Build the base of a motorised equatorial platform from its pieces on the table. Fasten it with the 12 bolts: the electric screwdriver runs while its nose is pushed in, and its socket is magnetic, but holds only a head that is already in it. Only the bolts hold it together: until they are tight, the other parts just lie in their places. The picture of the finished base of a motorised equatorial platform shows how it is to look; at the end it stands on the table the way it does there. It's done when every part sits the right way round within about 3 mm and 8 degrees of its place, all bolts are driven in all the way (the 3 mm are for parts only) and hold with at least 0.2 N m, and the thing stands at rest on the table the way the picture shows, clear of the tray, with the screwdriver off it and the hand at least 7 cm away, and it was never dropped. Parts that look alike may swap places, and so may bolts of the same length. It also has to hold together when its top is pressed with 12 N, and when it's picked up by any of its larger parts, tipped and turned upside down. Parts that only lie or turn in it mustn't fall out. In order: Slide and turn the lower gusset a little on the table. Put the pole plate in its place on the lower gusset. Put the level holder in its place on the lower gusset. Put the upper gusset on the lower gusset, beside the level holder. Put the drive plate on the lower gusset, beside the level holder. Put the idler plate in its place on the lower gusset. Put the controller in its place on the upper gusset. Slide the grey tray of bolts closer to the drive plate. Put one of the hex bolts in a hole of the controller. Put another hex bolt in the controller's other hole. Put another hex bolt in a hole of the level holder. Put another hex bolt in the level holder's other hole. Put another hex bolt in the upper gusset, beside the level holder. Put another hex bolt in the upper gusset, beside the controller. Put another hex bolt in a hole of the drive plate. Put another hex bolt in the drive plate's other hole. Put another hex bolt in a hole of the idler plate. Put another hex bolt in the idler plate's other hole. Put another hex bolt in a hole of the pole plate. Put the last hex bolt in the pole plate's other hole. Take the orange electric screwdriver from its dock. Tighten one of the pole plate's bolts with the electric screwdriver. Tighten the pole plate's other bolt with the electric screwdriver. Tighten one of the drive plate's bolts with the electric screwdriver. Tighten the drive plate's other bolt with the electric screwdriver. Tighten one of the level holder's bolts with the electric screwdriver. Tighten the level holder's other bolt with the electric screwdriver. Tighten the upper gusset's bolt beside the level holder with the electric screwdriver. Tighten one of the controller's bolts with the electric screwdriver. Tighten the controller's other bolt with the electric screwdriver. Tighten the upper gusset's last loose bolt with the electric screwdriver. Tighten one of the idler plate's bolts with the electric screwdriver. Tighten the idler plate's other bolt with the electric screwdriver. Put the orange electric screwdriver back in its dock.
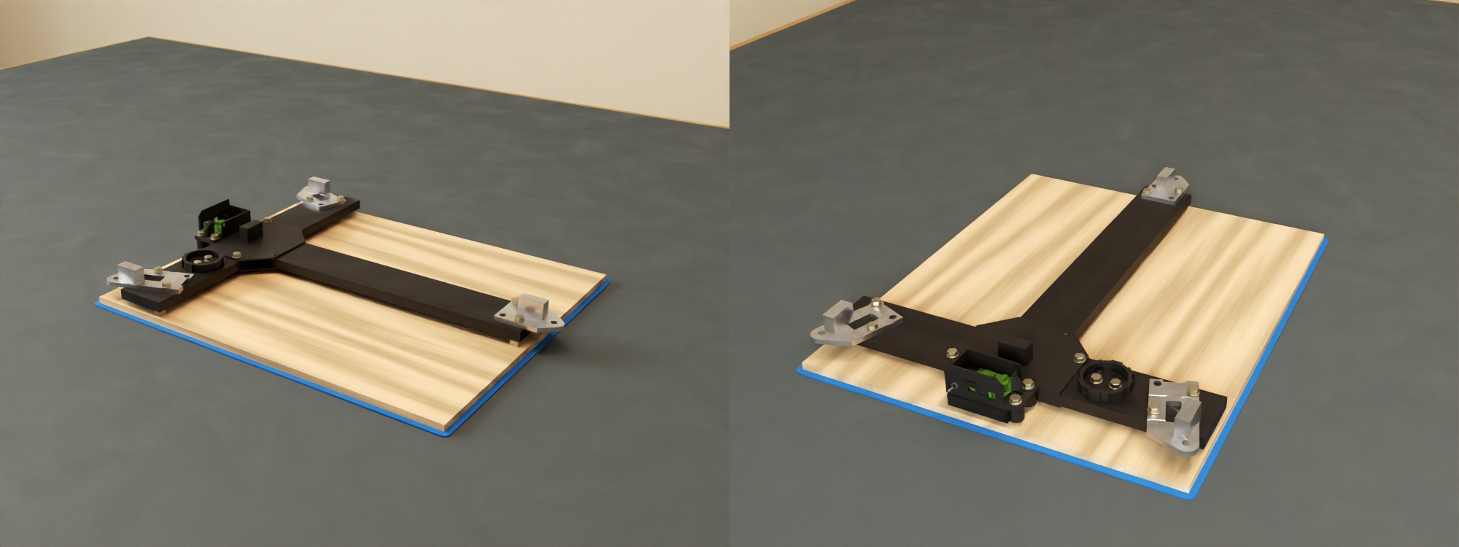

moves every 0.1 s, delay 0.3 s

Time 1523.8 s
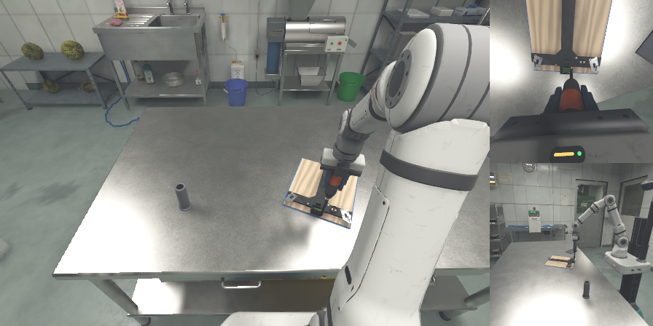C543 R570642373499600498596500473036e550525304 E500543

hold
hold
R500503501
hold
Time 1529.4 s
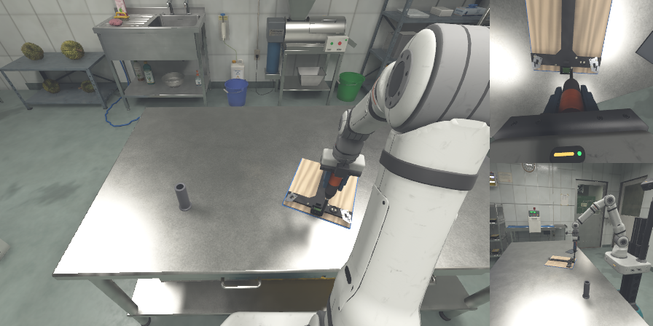C543 R570642373499600498596500473036e550525304 E500543

hold
hold
hold
hold
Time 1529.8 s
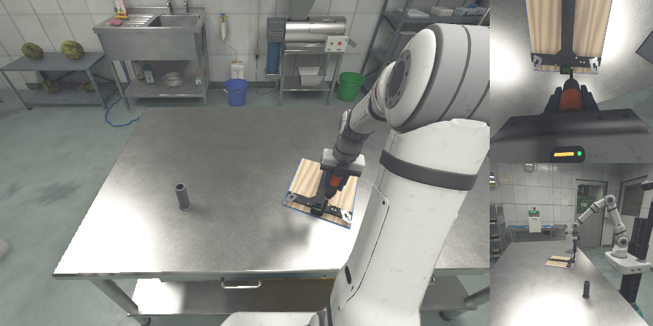C543 R570642373499600498596500473036e550525304 E500543

hold
hold
hold
hold
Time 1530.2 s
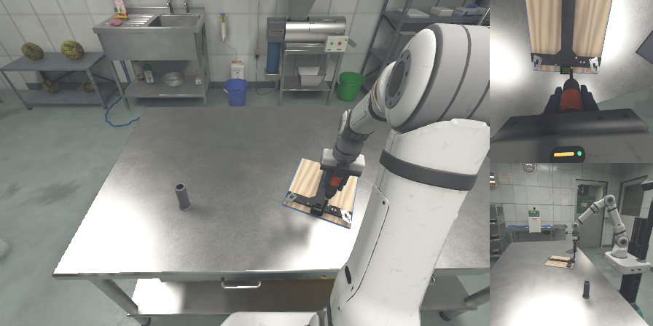C543 R570642373499600498596500473036e550525304 E500543

hold
hold
hold
hold
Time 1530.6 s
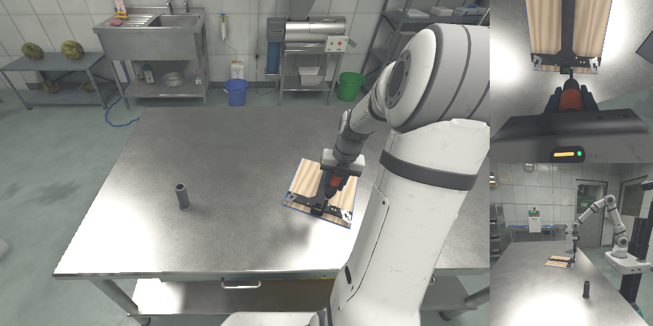C543 R570642373499600498596500473036e550525304 E500543

R500501500
R500497500
R500493500
R500488500
